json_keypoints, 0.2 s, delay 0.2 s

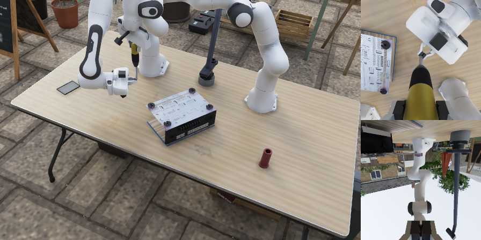R 404 -264 178, -50 87 0, -87 -50 0, 3. L 399 -256 376, 0 0 -100, -34 -94 0, 37. Camera 1611 505 1215, -68 -28 -68, -42 91 5
{"right": {"points": [463.9, -368.3, 177.8, 413.8, -258.6, 177.8, 394.3, -269.9, 177.8]}, "left": {"points": [399.4, -256.3, 496.0, 389.7, -282.7, 375.9, 409.1, -229.4, 376.1]}}

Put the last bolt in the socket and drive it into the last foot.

{"right": {"points": [464.0, -368.0, 178.8, 415.0, -257.7, 179.1, 393.0, -270.4, 179.1]}, "left": {"points": [398.1, -256.4, 497.5, 395.0, -265.5, 377.5, 401.8, -246.7, 377.5]}}
